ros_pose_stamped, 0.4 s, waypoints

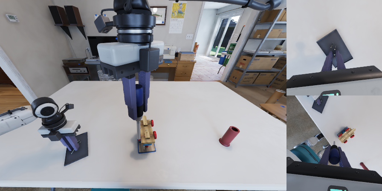R 360 14 318, 0 0 -100, 74 -68 0, 30. L 422 349 18, 0 0 -100, 7 -100 0, 15. Base. Camera 159 0 496, 84 0 -54, 0 -100 0
right_pose: {position: {x: 0.3599, y: 0.0141, z: 0.3181}, orientation: {x: -0.916, y: -0.402, z: 0.000, w: 0.000}}
right_gripper: {position: 0.0302}
left_pose: {position: {x: 0.4224, y: 0.3490, z: 0.0180}, orientation: {x: 0.999, y: 0.034, z: -0.001, w: 0.000}}
left_gripper: {position: 0.0148}
base: {forward: 0.0000, left: 0.0000, turn_left: 0.000}

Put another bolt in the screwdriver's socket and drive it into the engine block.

right_pose: {position: {x: 0.3597, y: 0.0140, z: 0.3189}, orientation: {x: -0.916, y: -0.402, z: 0.000, w: 0.000}}
right_gripper: {position: 0.0000}
left_pose: {position: {x: 0.4016, y: 0.3516, z: 0.0387}, orientation: {x: 0.999, y: -0.039, z: 0.000, w: 0.000}}
left_gripper: {position: 0.0098}
base: {forward: -0.0001, left: 0.0000, turn_left: 0.000}
